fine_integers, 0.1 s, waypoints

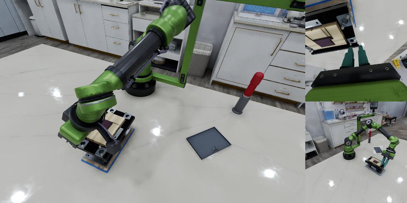R 455 26 136, 0 -50 -87, 100 0 1, 17. Camera 607 294 500, -70 -25 -67, -38 92 6
45477,2625,13609,19287,19242,-5094,1746

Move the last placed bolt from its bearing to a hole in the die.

45477,2625,12609,19286,19240,-5077,1746
